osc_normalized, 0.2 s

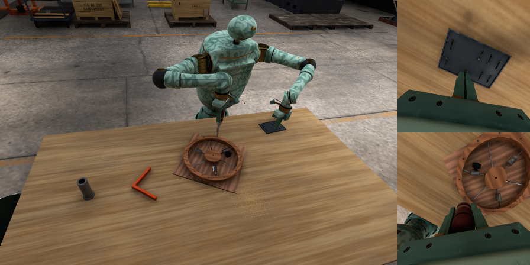R 428 -283 941, 9 4 -100, 50 -87 1, 35. L 507 109 796, -1 -9 -100, 1 100 -9, 2. Base. Camera 1128 -873 1631, -62 41 -66, 50 86 6

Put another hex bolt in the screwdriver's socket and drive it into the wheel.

[0.002, -0.001, -0.002, 0.000, 0.000, 0.000, 0.55, -0.005, -0.145, 0.030, -0.223, 0.043, 0.269, 1.00, 0.000, 0.000, 0.000]
